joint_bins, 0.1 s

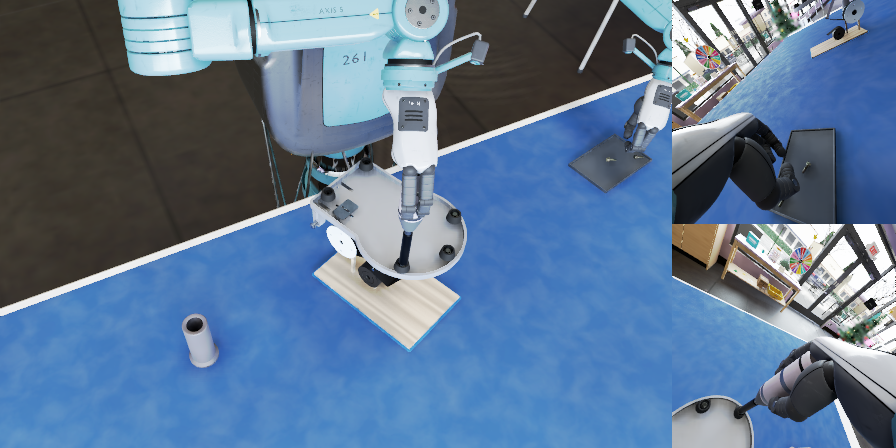R joints 130 31 -100 111 79 -97 107, 508 -144 348, 5 0 -100, 86 -50 4, 27, tips 12 27 124, 24 69 125, 6 70 125. L joints -22 66 22 95 103 -63 -51, 361 463 52, -11 -14 -98, -78 63 0, 4, tips 17 -33 106, 18 -61 108, 7 -43 74. Torso joints 270. Base. Camera 963 -477 980, -56 28 -78, 44 90 0

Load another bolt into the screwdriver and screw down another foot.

129 128 129 126 129 127 126 32 128 128 128 128 128 128 129 129 128 129 128 127 128 128 128 128 10 128 128 128 128 128 128 128 128 128 128 128 128 128
